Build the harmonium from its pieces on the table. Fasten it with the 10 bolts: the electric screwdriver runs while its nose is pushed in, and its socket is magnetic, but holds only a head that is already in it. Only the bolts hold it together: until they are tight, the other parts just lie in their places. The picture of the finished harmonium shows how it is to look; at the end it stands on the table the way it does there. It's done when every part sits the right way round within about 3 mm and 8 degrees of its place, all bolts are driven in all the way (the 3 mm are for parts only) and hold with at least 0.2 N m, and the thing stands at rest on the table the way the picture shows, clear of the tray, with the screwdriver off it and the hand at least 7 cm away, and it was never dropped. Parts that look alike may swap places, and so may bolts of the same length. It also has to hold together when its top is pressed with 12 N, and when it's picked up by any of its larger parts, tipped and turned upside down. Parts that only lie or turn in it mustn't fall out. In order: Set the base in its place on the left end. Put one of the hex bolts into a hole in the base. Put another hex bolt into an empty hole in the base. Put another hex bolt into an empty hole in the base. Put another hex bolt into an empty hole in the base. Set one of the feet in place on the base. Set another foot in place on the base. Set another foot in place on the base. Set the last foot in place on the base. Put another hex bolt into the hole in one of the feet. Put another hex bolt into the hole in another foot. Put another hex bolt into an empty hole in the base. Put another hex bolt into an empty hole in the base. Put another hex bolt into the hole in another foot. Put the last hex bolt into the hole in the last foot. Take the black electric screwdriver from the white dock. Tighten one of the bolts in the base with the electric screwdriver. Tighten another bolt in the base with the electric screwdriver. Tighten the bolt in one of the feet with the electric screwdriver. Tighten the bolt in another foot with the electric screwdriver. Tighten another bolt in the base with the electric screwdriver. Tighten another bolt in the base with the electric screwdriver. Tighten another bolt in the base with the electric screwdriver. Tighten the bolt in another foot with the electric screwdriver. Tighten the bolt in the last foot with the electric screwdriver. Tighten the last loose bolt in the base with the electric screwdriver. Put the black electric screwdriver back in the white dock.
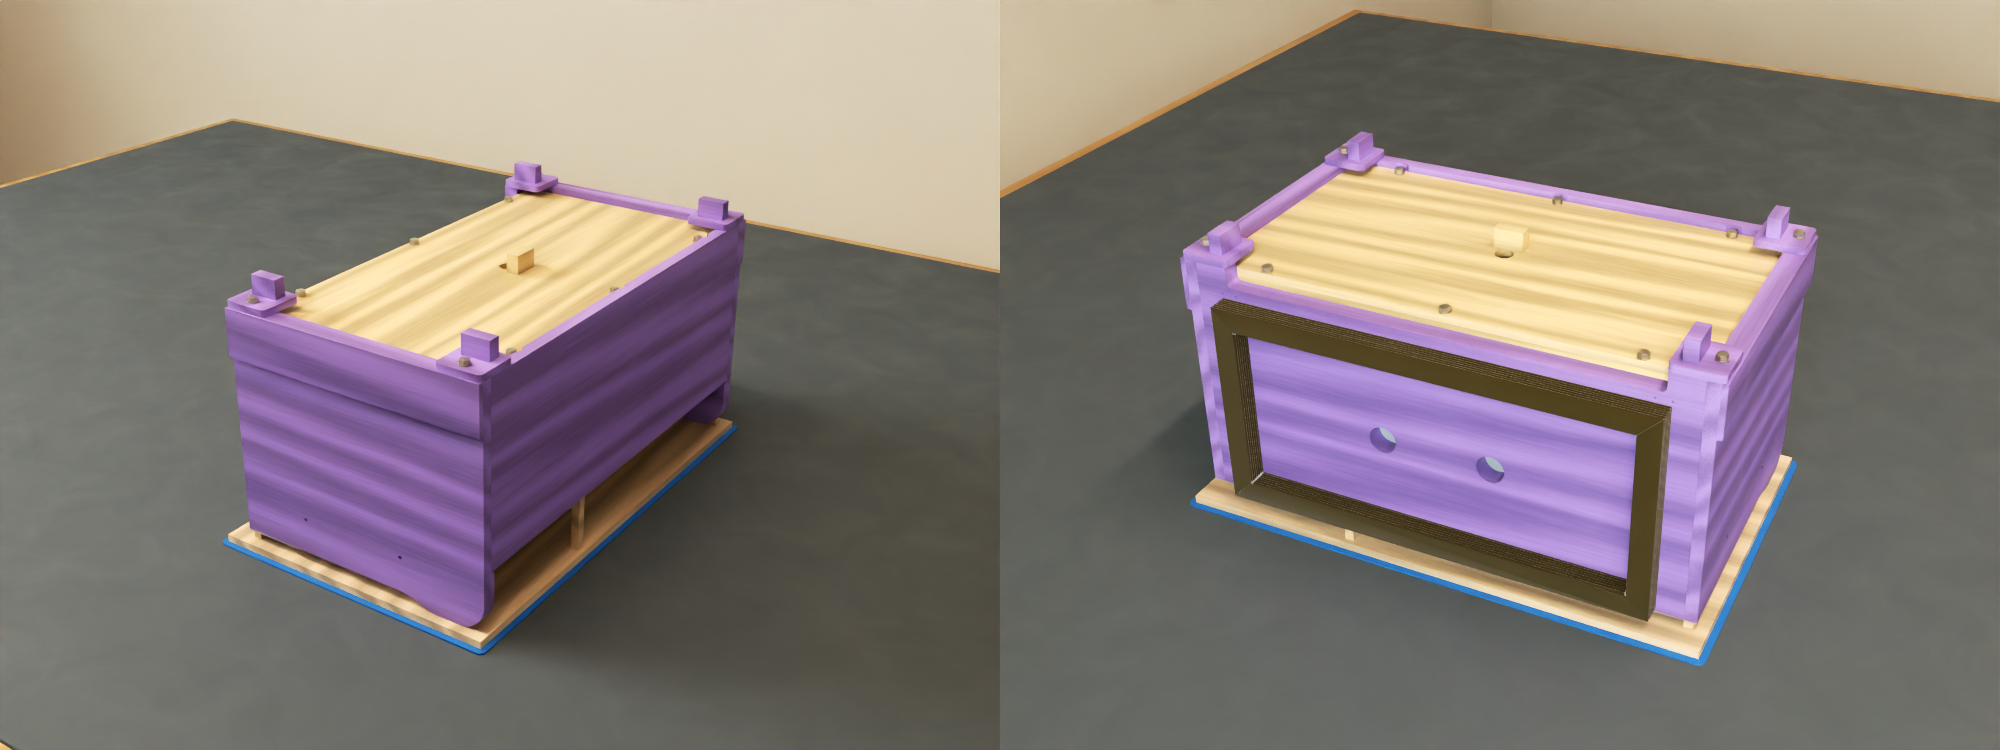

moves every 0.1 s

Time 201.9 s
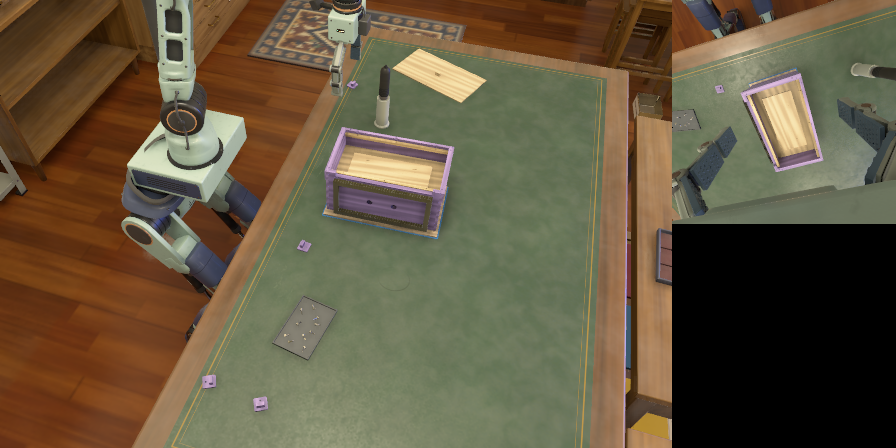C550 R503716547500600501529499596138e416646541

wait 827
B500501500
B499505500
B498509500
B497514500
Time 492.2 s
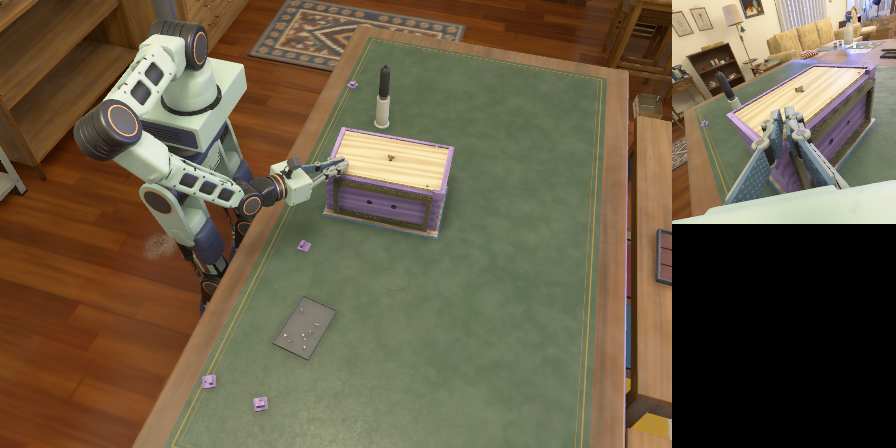C550 R500761516578520559561499421006e393680456

hold
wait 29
R500501500
R500502500
R499503500
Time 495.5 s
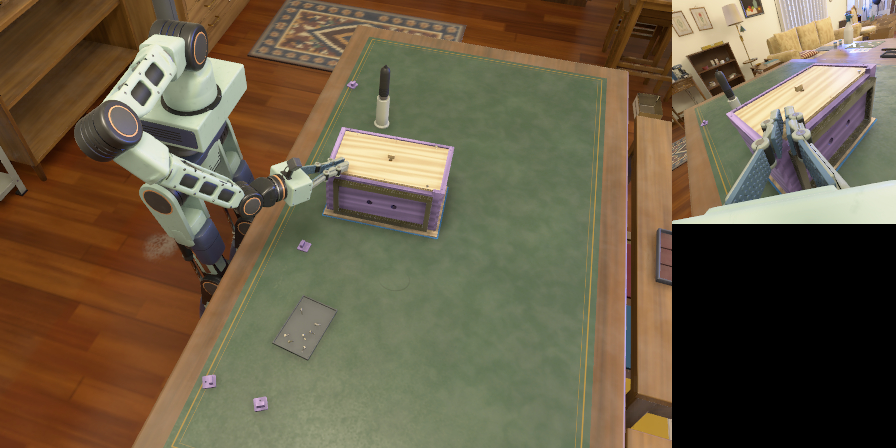C550 R499762516578520559561499421006e393680456

R499503500
R500502500
R501502499
R501502499
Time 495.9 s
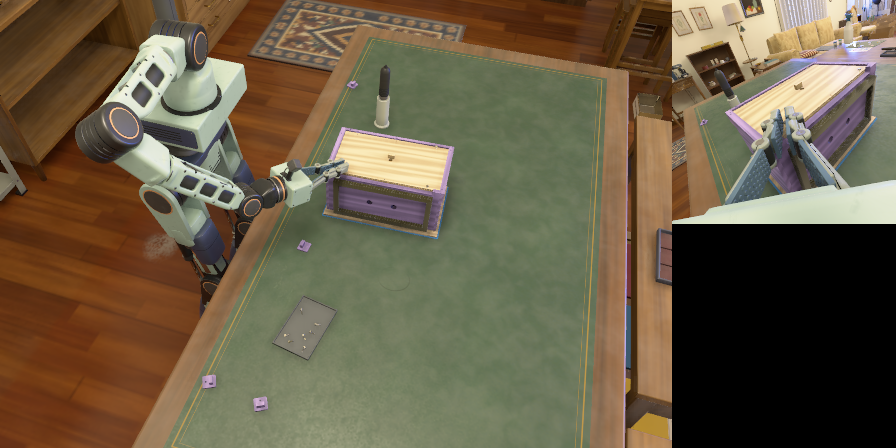C550 R499763516578520559561499421006e394681455

hold
R501501500
hold
R501501501
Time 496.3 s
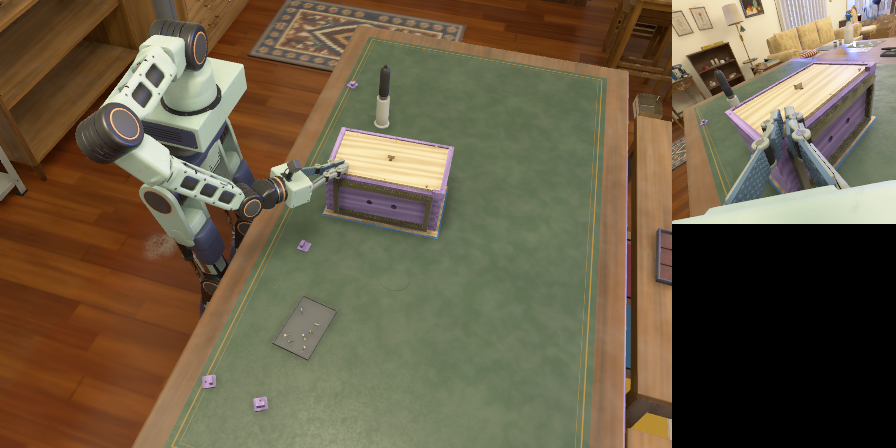C550 R499763516578520560561499421006e394681455

hold
R500501501
R499501501
hold
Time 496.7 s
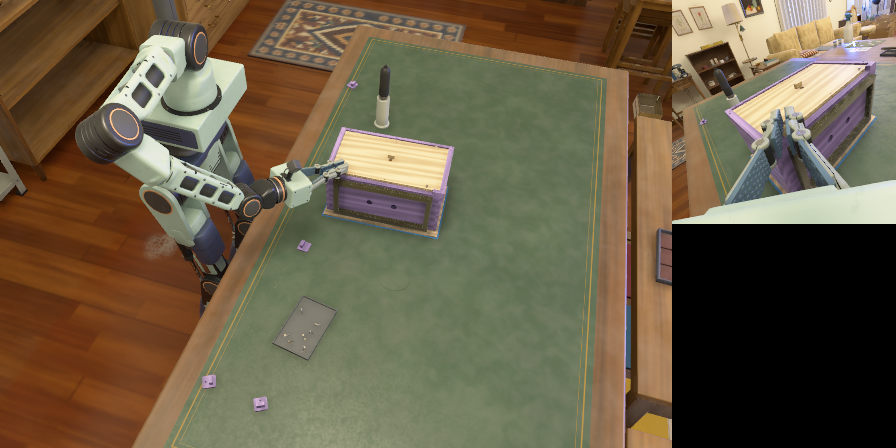C550 R499764516578520559561499421006e394681455

R499500500
hold
R500500499
hold
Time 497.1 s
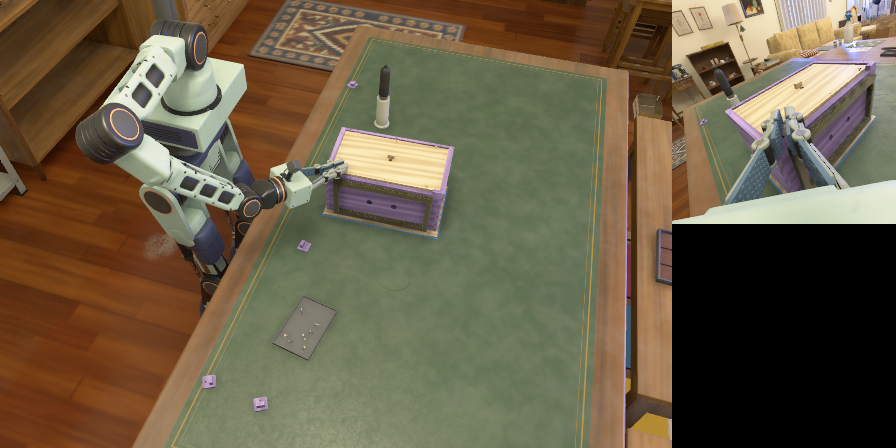C550 R499764516578520560561499421006e394681455

R501501499
hold
R501500500
R500501500
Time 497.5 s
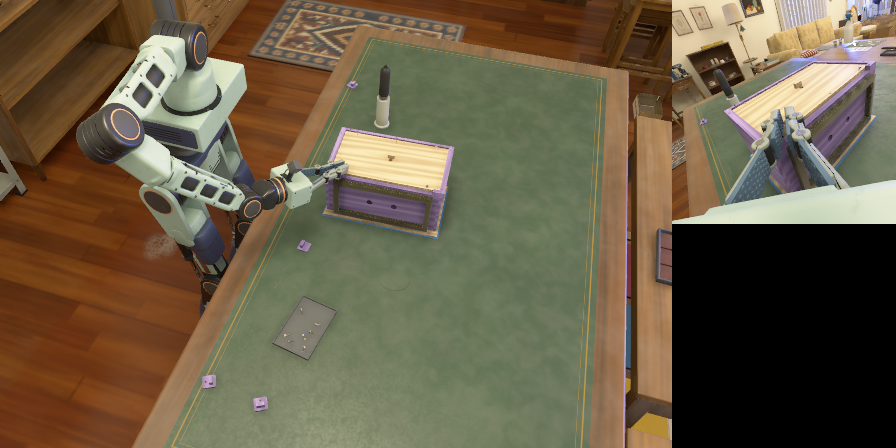C550 R499764516578520560561499421006e394681455

hold
hold
hold
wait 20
R500501500
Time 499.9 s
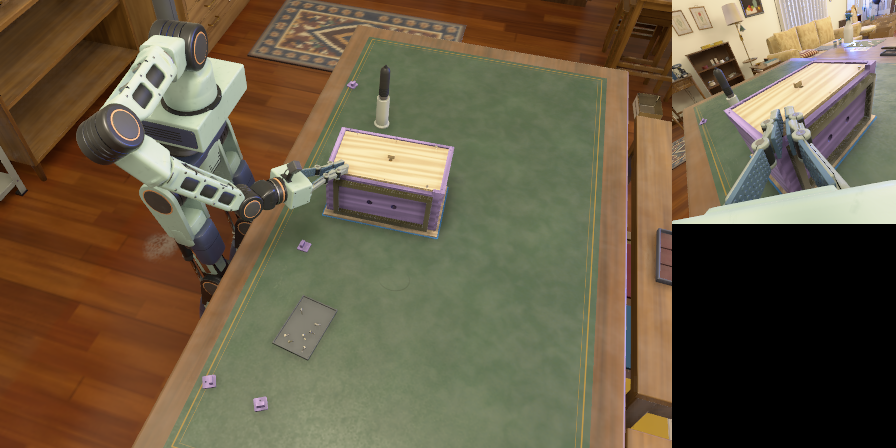C550 R499764516578520559561499421006e394682455

hold
hold
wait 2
R500500500500500500515
R500500500500500500507
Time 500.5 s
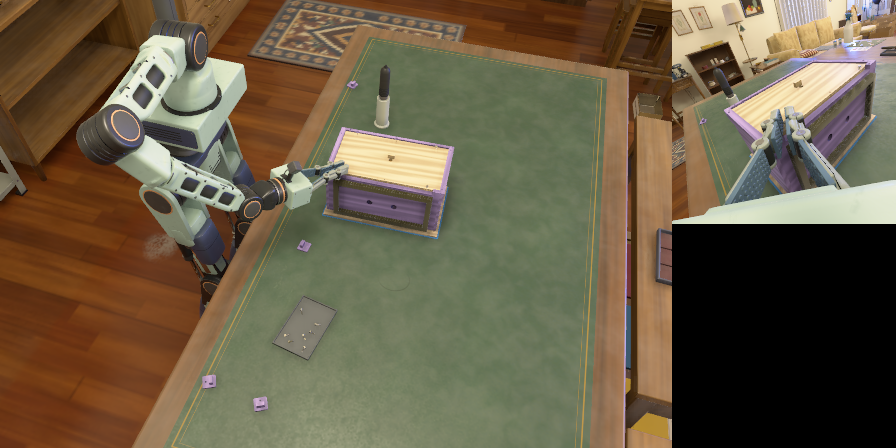C550 R499764516578520559561499421010e394682455

hold
hold
hold
hold
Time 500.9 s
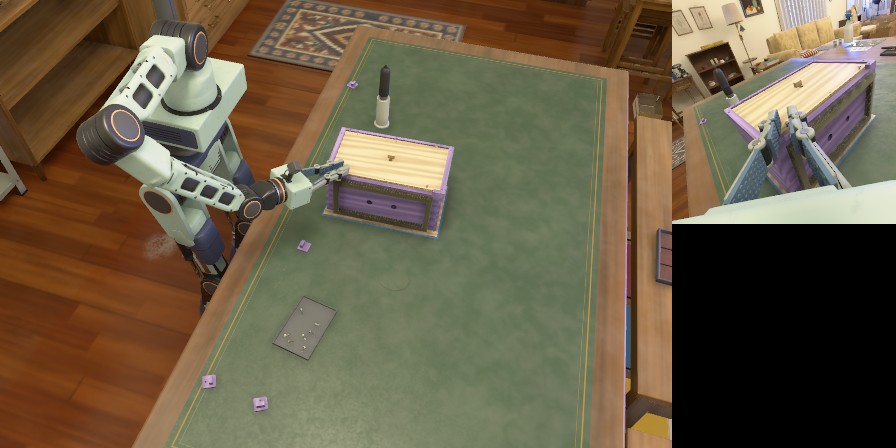C550 R499764516578520559561499421013e394682455

hold
hold
hold
hold
hold
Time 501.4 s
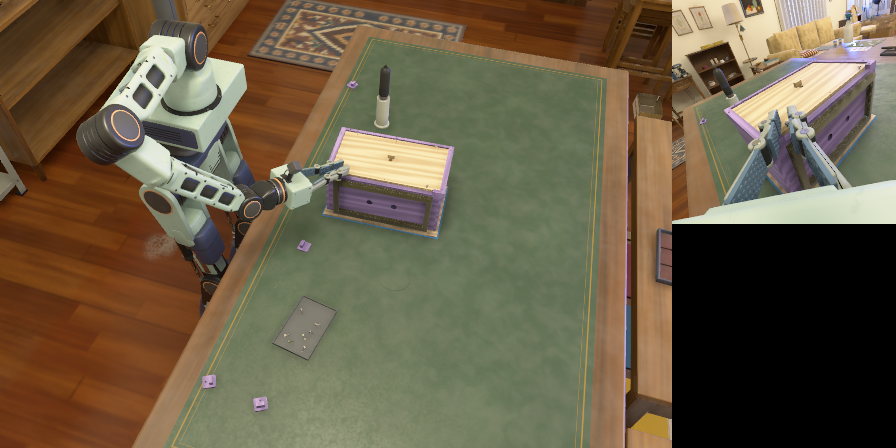C550 R499764516578520559561499421013e394682455

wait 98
R499498500
R498496499
R496492495501501503500
R494489490501502506500
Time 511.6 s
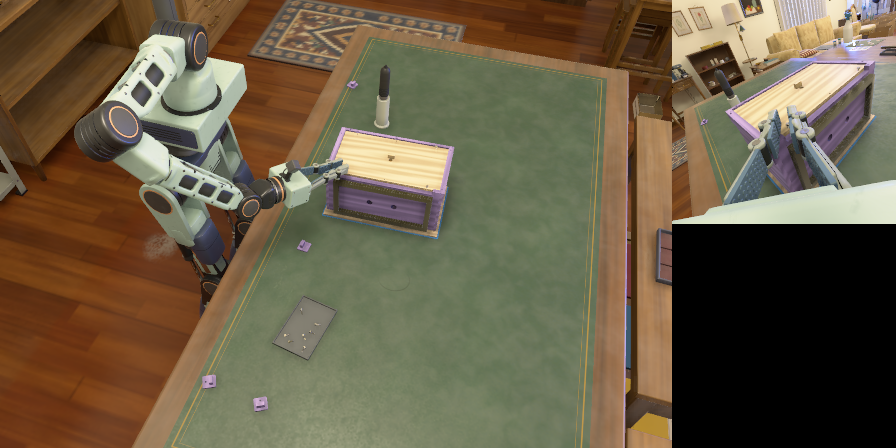C550 R498762515578521559560501420013e393679456

R492489482501504511500
R491492474502505517500
R490495467502507522500
R489498463502508525487
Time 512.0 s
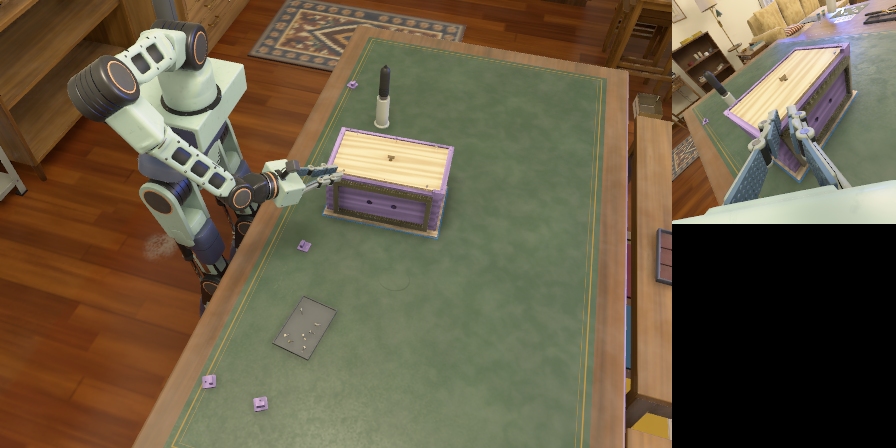C550 R495759503575539553552516416013e398656462

R489501464502510526500
R490502466501511526500
R491504465500514525500
R492505465501516524500
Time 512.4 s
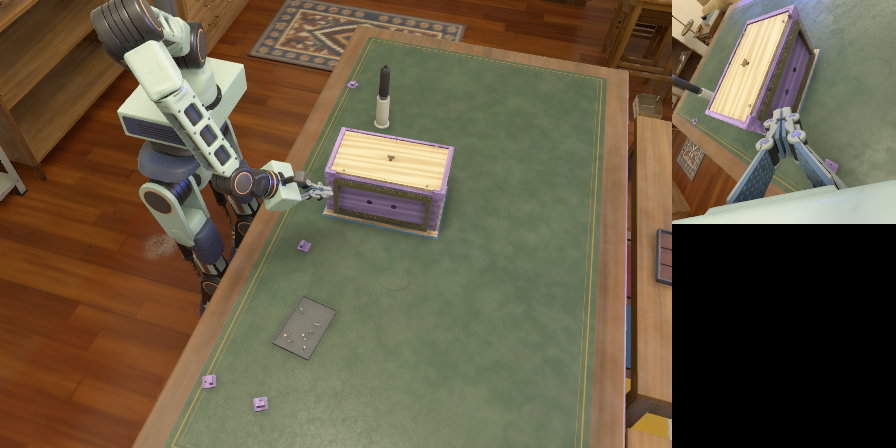C550 R490760488563565542526533409000e412635475

R491506464502518523500
R491507464502519521500
R490509463502522520500
R489510464502523519500
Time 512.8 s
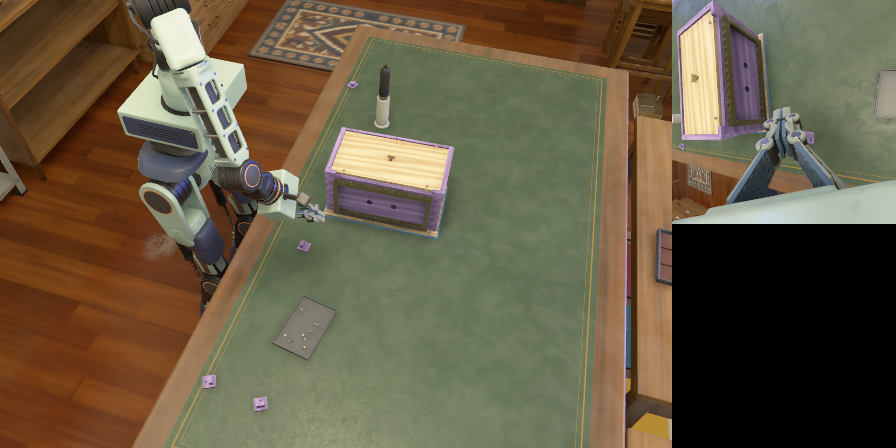C550 R486763472550582528487539409000e424628484

R489512466502524518500
R490515467502525517500
R490517468501525516500
R492519470501525515500
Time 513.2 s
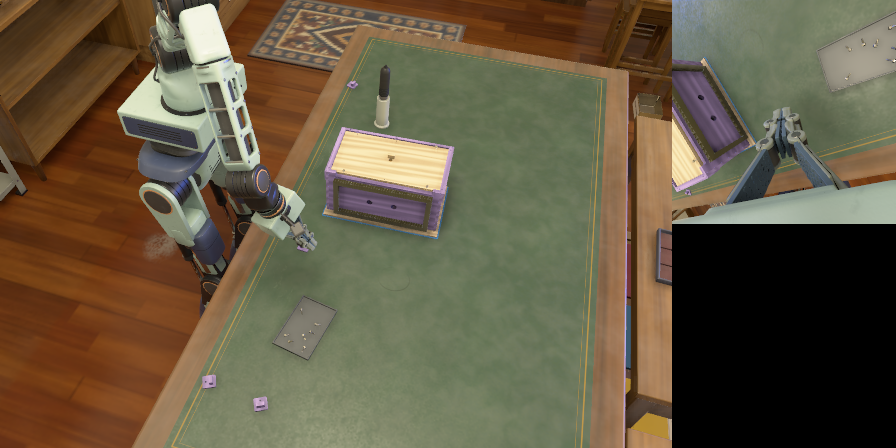C550 R481769457535592515445534423000e436629487

R492521472500525515500
R491524475500525515500
R492528479499525515500
R493532483498524515500
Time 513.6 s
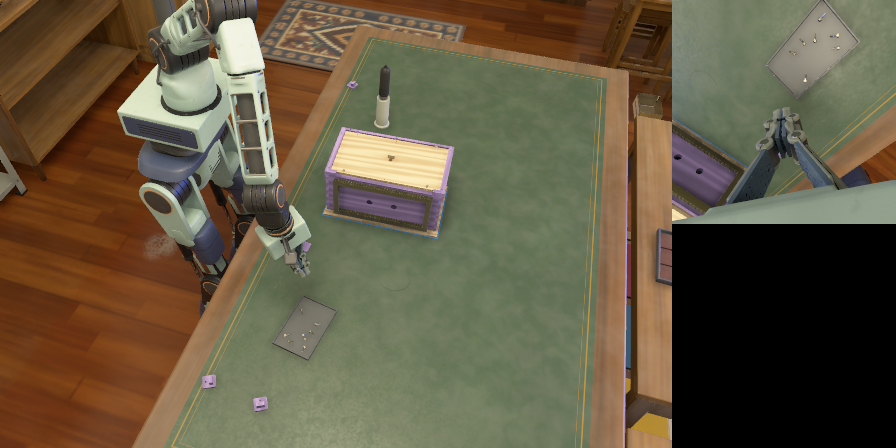C550 R477778446521598507418521447000e452638489

R496534488497522513500
R497535491497519511500
R496532495498513508500e533533508
R497527498498508506500
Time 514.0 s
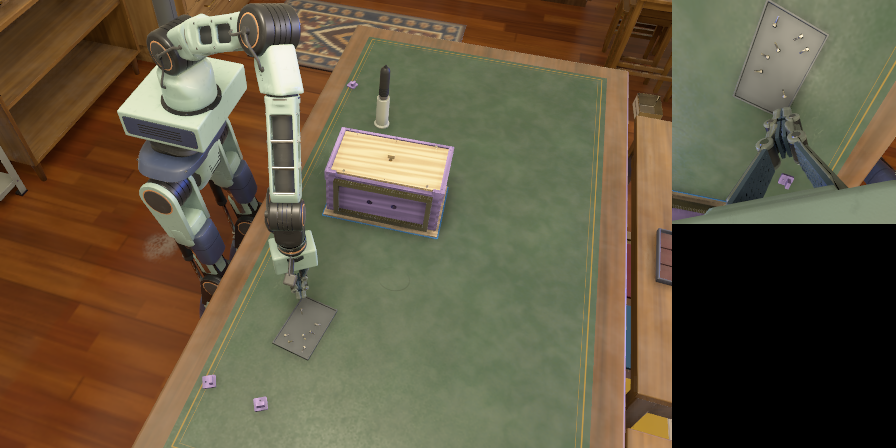C550 R475794441502600500403502476000e469652492

R499517500e516518506
R500509501499501501500
hold
R500501500
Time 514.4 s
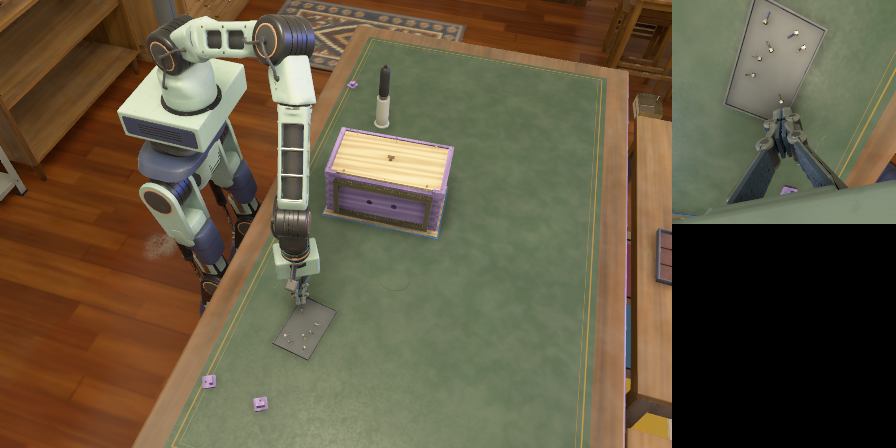C550 R475799441499600499402499479000e473657493

hold
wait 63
R500501500
R500504500
R500507499
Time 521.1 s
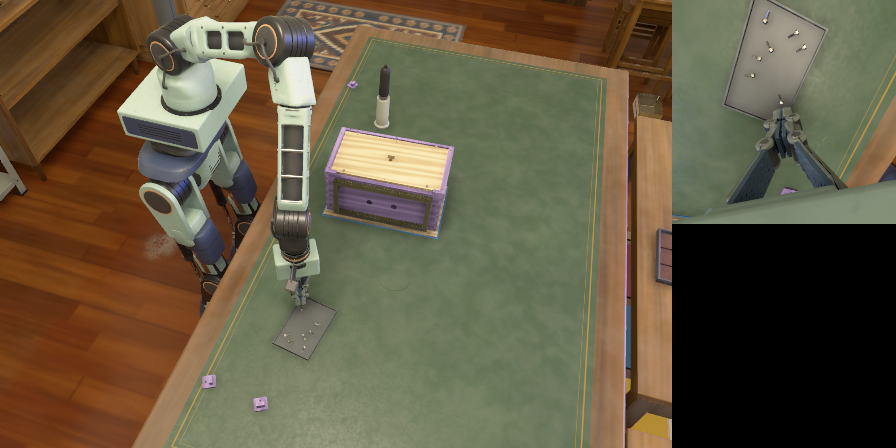C550 R475800441499600499402499479000e473658493

R500509500
R500507501
R500503500
R500501499
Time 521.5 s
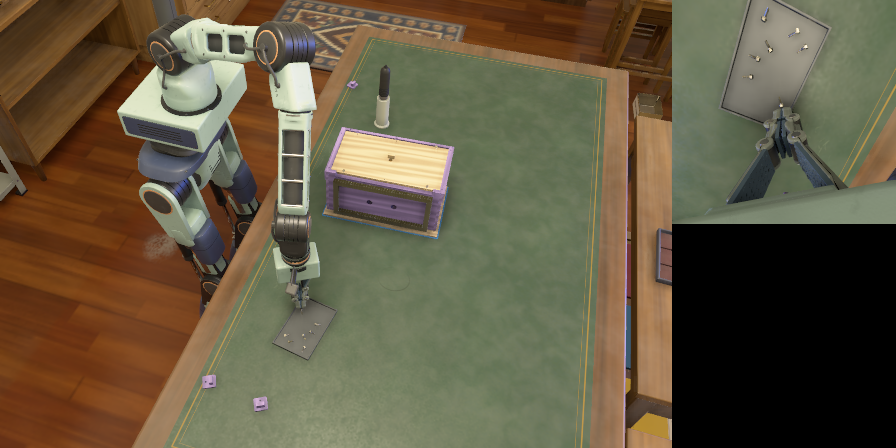C550 R475802441499600499402499479000e473660492

R501501497
R502501495
R502501494
R502501493
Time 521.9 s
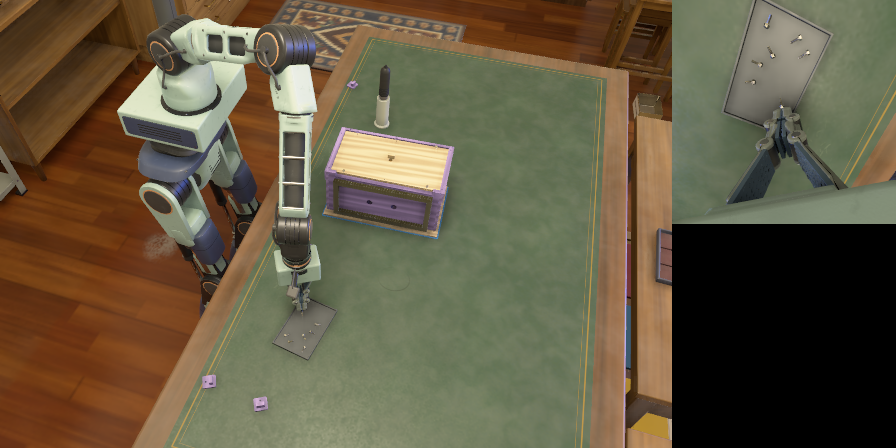C550 R475802439499600499402499479000e474661491

R501501493
R501501493
R501500492
R500498494
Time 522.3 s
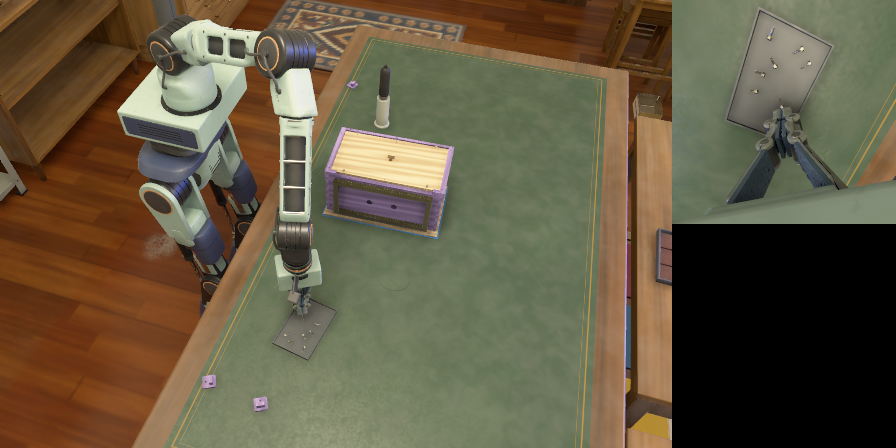C550 R476802436499600499402499479000e474663490

R500495498
R500492501
R500490502
R500491502
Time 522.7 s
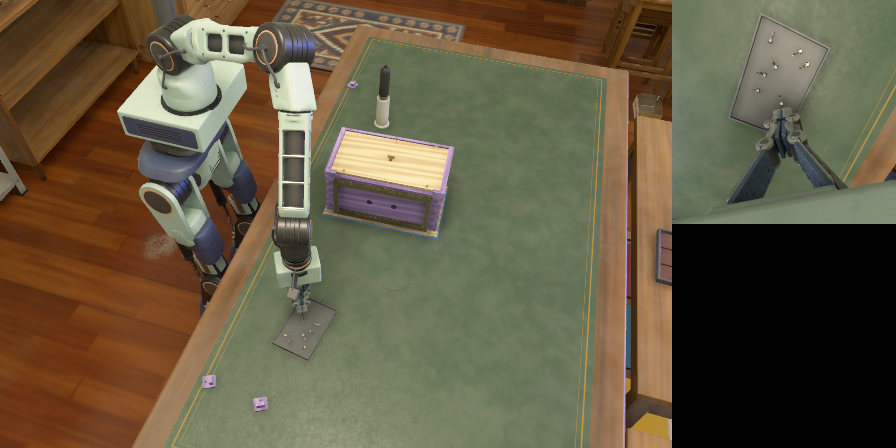C550 R476799436500600499402499479000e473660491

hold
hold
hold
hold
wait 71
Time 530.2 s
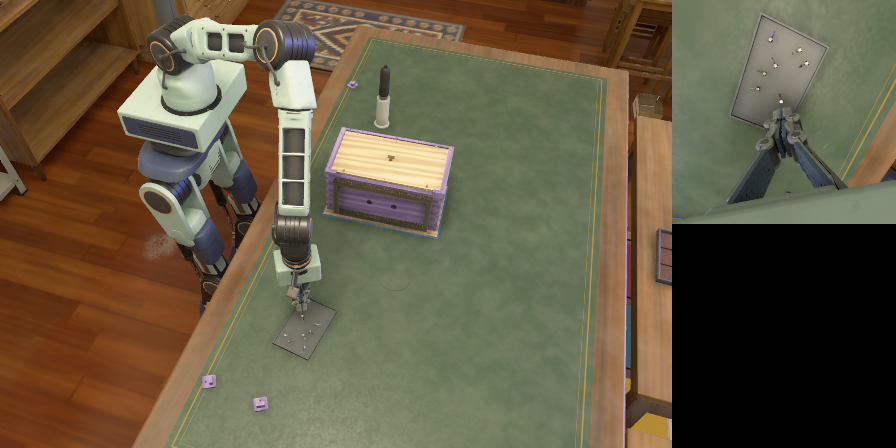C550 R476798436500600499402499479000e473660492

R500499500500498500500
R500499500501494500500
R500499500501487500500
R501498500501481499500
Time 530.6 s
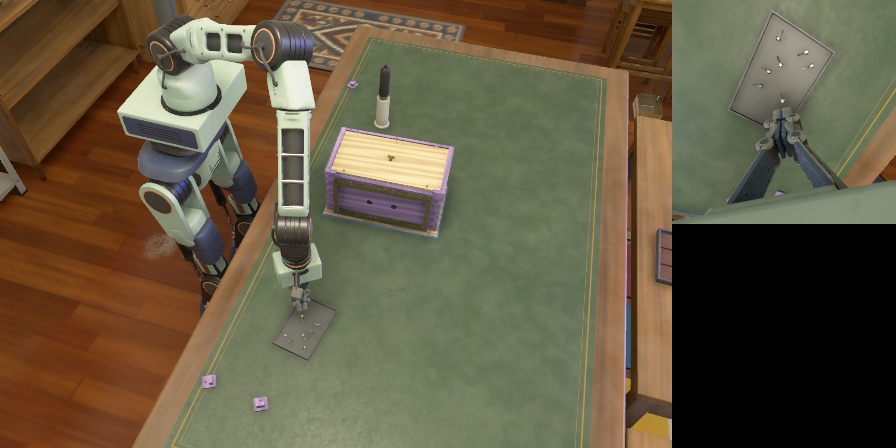C550 R476798436500600500406500465000e472659491

R501497500501475499500
R500497499502471499500
R500497499502470499500
R500497499502470499500
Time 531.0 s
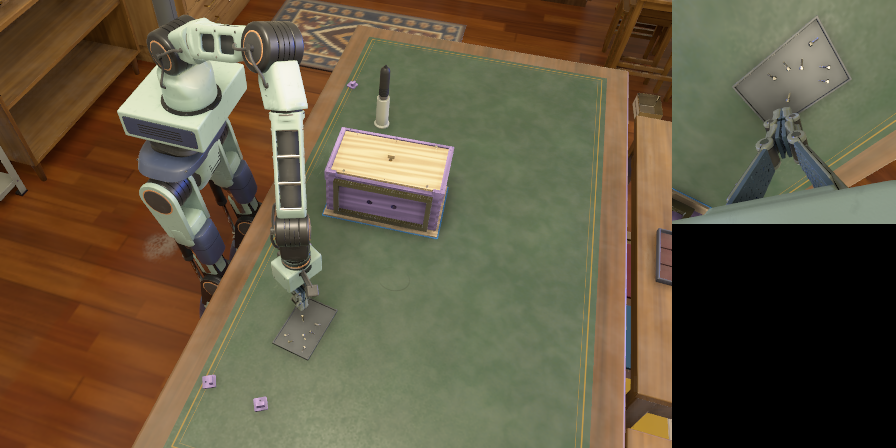C550 R476797436501600502426502433000e468657488

R500497500502470499500
R501497500502470499500
R500497500501470498500
R499497500501470498514
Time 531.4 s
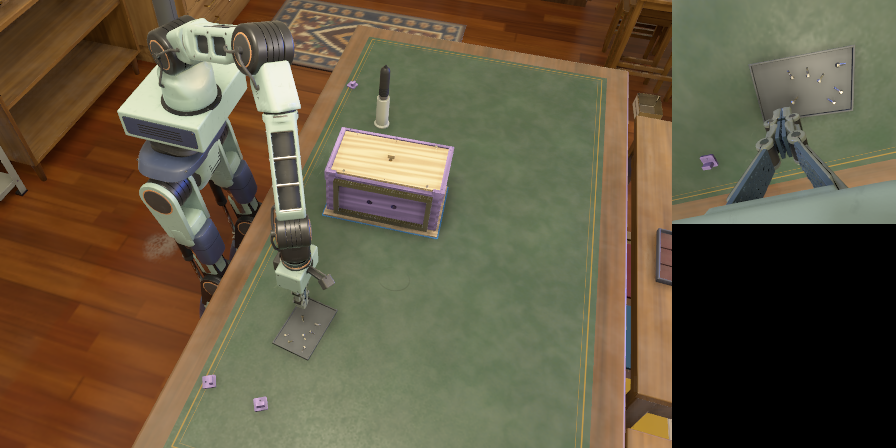C550 R477795436501600505470505405000e464655485

R499497500502469498500
R501497500502469498500
R500497499501470498500
R500497499501470497500
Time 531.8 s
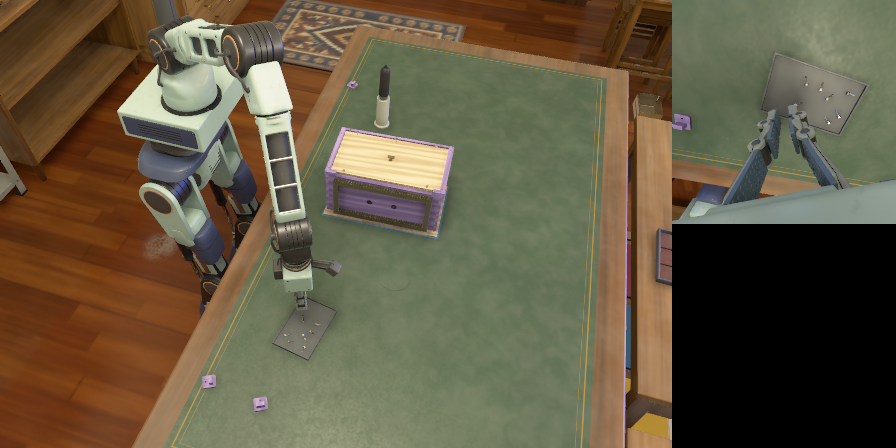C550 R478794436501600507517507402014e460654482

R500498499502470497500
R499498500502469498500
R500498500501470498500
R501497498501470497500
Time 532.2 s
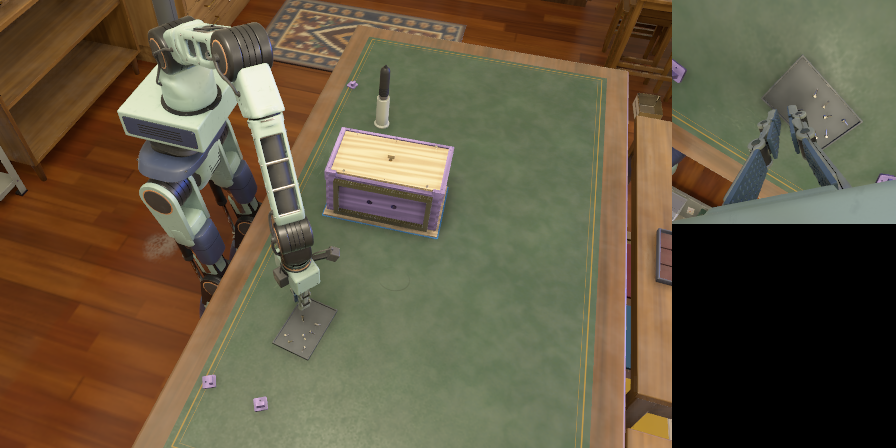C550 R478793437500599510560508420014e455654478

R501498498502469497500
R501498498502470497500
R502499498501470497500
R502500498501469496500
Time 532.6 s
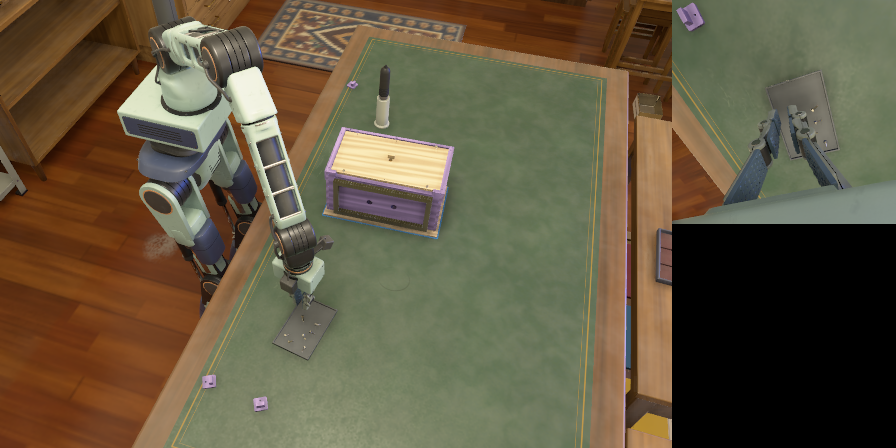C550 R479792436500599512590506457014e451654475

R501501499501469497500
R500502498501469497500e488504491
R501503499502471497500
R501505500502474497500
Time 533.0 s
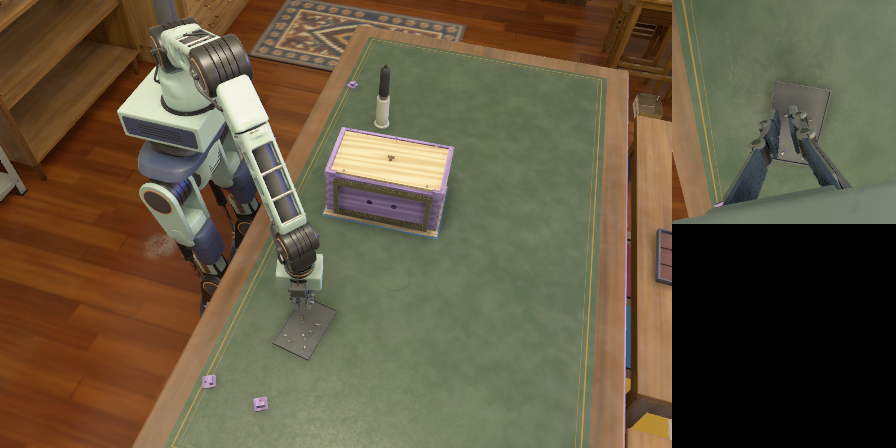C550 R478793436498599514600502501014e447656472

R501509501501479498500
R500513501501486498500
R500513500501493499500
R500510499500498500500
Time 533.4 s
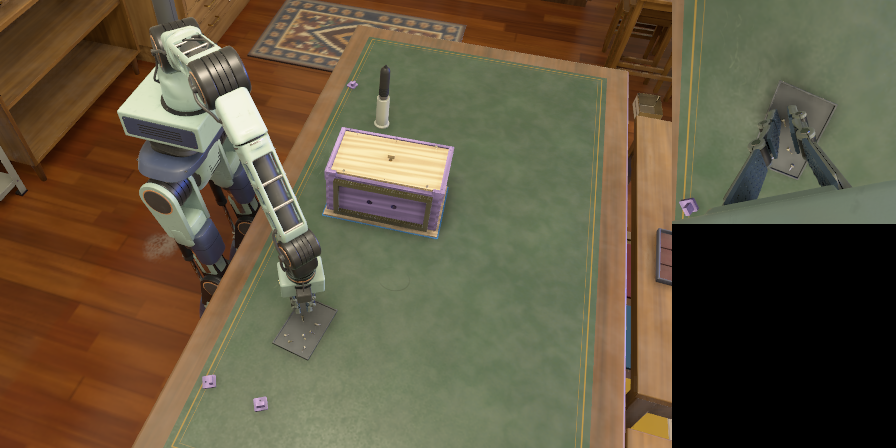C550 R478798436498599515598499519014e446661469

R501505500
R501502500
hold
hold
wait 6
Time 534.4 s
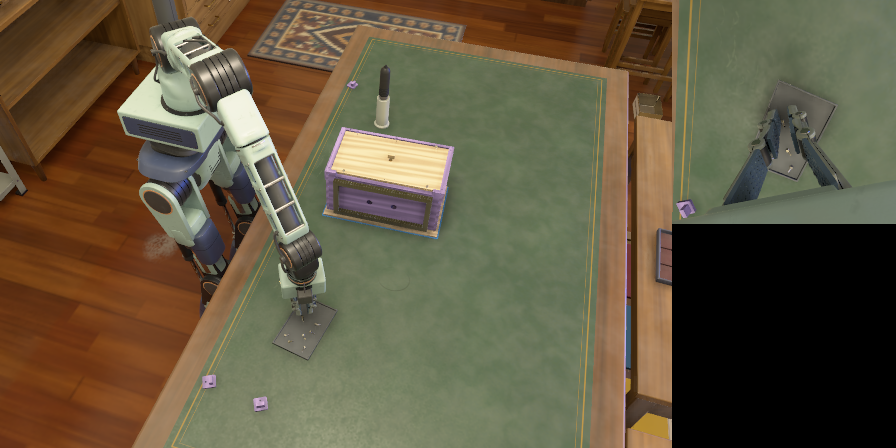C550 R479799436498599515598500519014e446662469

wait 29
R498502500
R496504499
R496506499
R497508499
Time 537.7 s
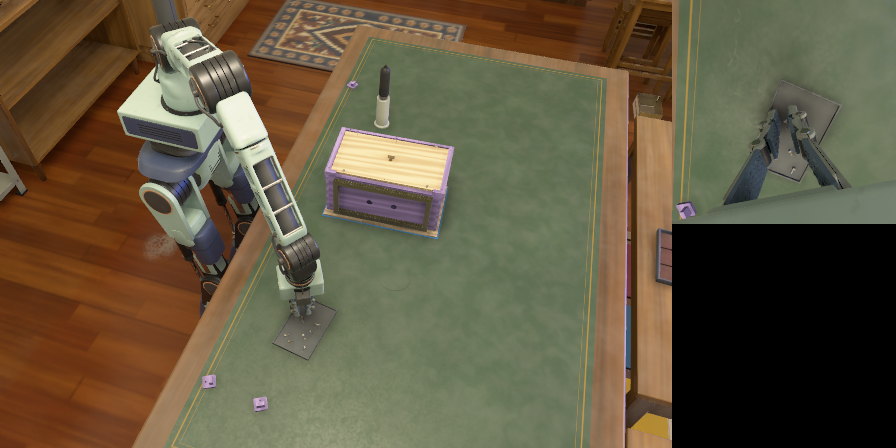C550 R477801436498599515598500519014e446663468

R498507500
R499503500
hold
R500501500500499500500
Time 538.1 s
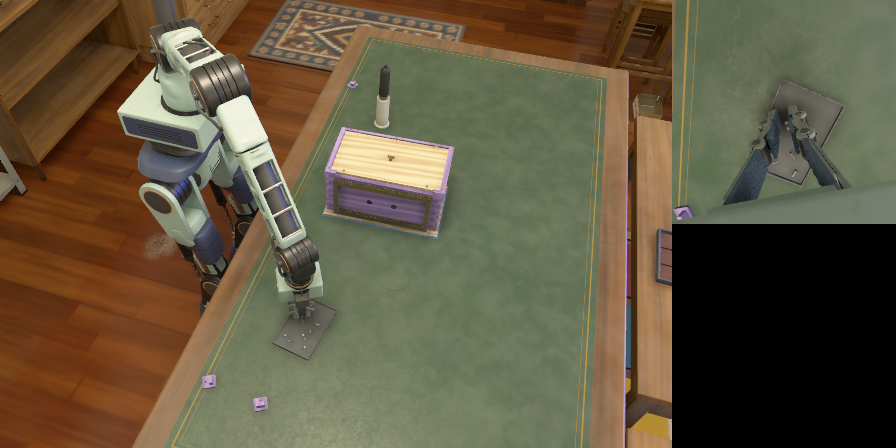C550 R477802436498599515598500519014e446664468

hold
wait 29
R499501499
hold
hold
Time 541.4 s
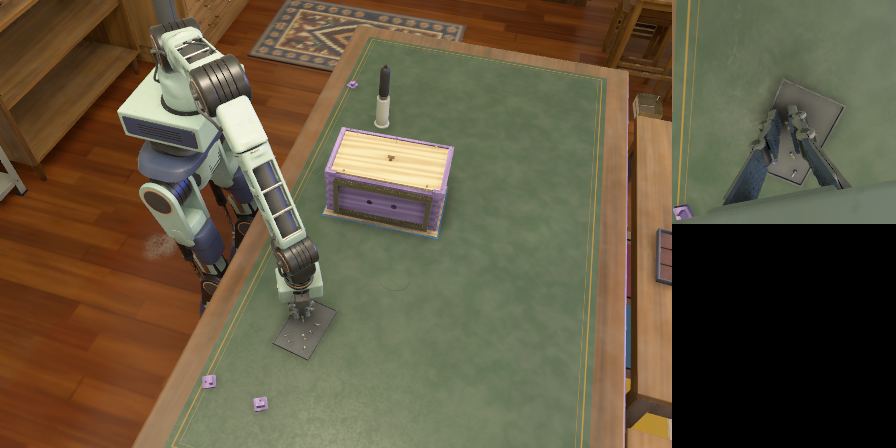C550 R477802436497599515598500520014e446664468

R500501499500500500493
R500501499500500500493
R500501499499500500494
hold
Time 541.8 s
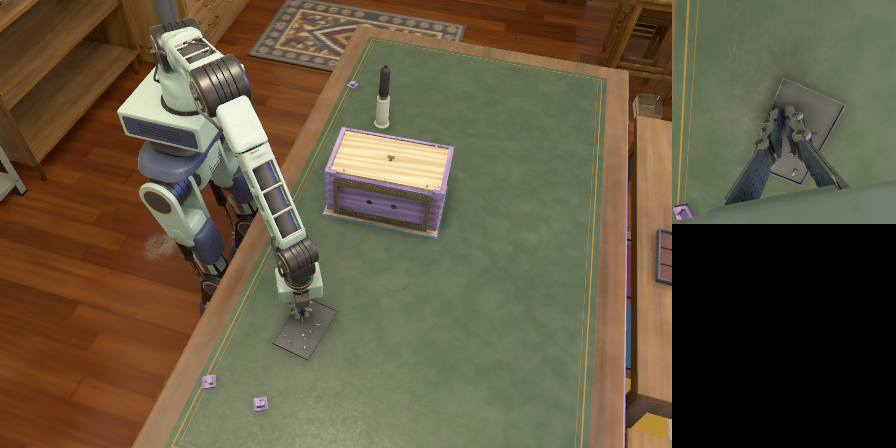C550 R477802436497599514598500520007e446664468

R500501500
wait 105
R500500500
R500497500
R500491501500499499500
R501483502498496499500
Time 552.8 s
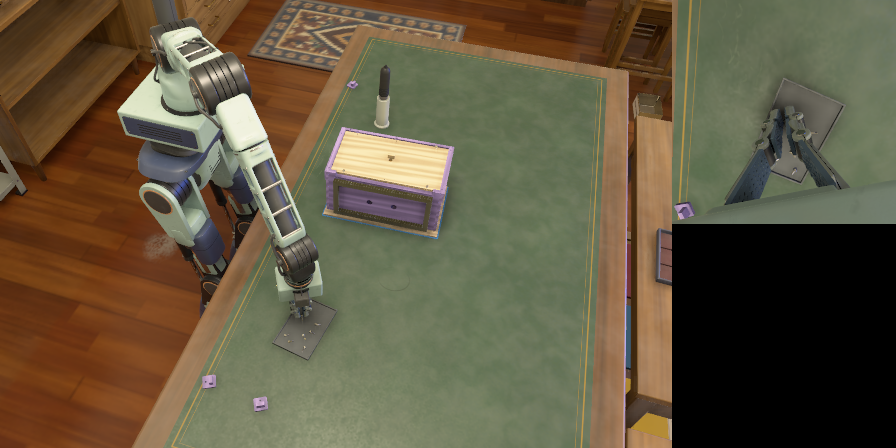C550 R477801436498599514598499521007e445662468

R502475504495491499500
R503469508492485499500
R505464513490479500500
R506464518489476501500
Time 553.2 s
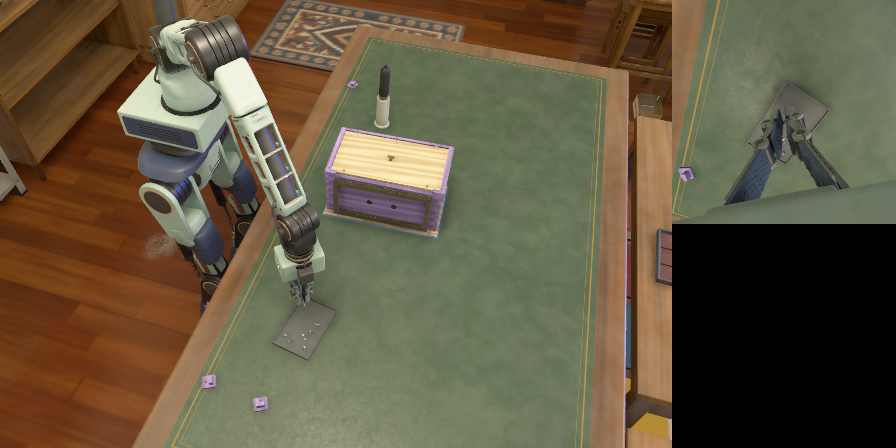C550 R478788439498600502591501541007e446647477

R508465523488474502500
R509469528487474503500
R510473532487474504500
R511476536487474506500
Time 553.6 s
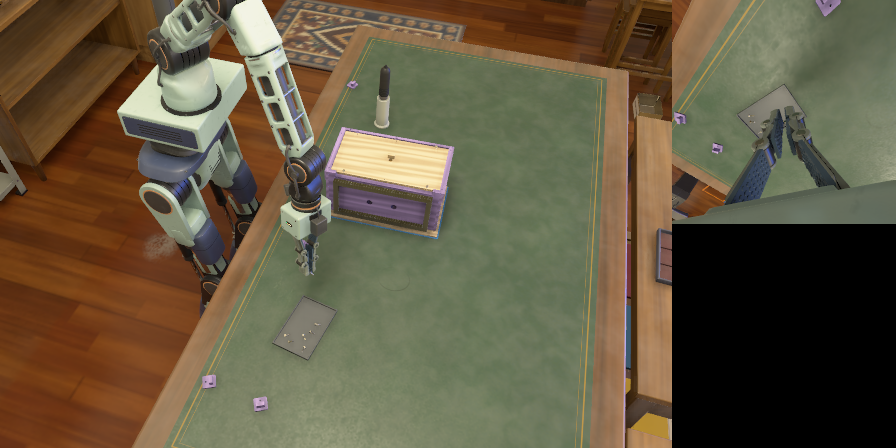C550 R481774452498598481567516572007e452630498

R511479537487476507500e524481563
R510483536488479508500
R509486535489480509500
R509488535489480510500
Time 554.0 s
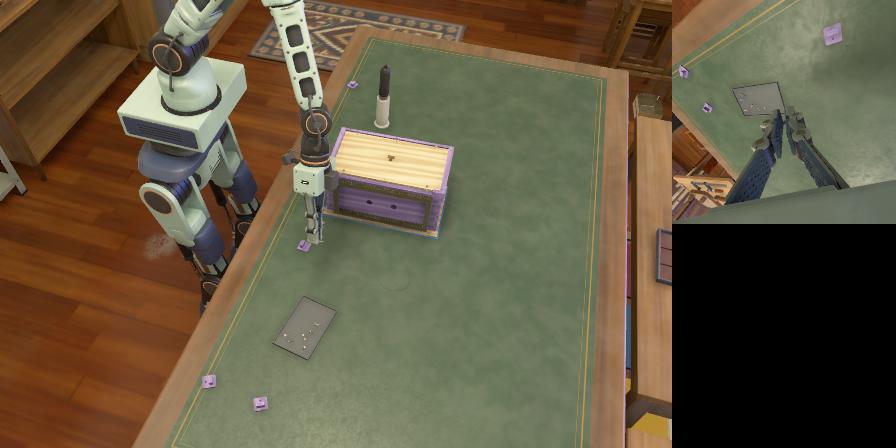C550 R485766468497593462537536586007e462624526

R509489535489480510500
R510490537488479511500
R510490541487479513500
R511491543486479515500
